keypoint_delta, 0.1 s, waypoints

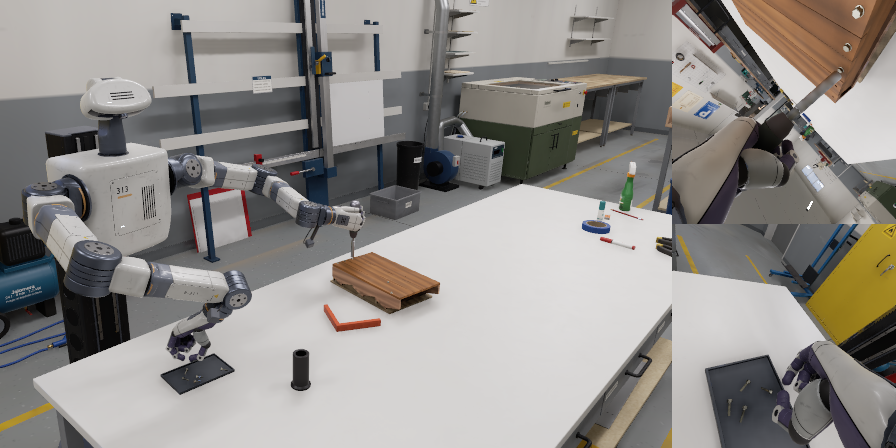R -341 792 1226, -6 99 -8, -99 -5 11, 1, tips 17 35 106, 18 59 107, 6 43 74, -10 40 66, -21 39 59. L 95 624 1864, 40 9 91, -89 -20 41, 0, tips 35 -64 103, 20 -39 66, 5 -37 67, -9 -31 64, -21 -30 63. Base. Camera 815, 1 33 94, 100 -3 0

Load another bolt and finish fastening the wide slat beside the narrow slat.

R498500499499500501508501500t500500500i500500500m500500501r500500501l500500500 L500499500499501500499501500t500498500i501494492m500492493r499489491l499488485 B500500500
